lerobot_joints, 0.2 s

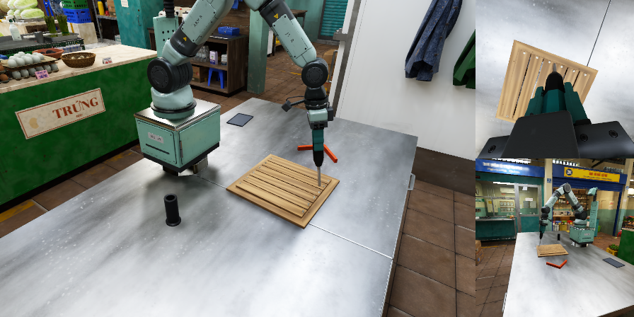R joints -7 34 6 105 -7 29 -9, 512 73 221, 20 4 -98, 44 -90 5, 32. Camera 711 -725 649, -45 72 -53, 84 54 2
{"j1.pos": -6.6, "j2.pos": 34.4, "j3.pos": 6.2, "j4.pos": 105.0, "j5.pos": -7.4, "j6.pos": 29.1, "j7.pos": -8.6, "grip.pos": 34}

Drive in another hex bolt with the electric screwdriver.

{"j1.pos": -4.8, "j2.pos": 38.5, "j3.pos": 7.2, "j4.pos": 95.0, "j5.pos": -6.6, "j6.pos": 41.4, "j7.pos": -11.2, "grip.pos": 23}
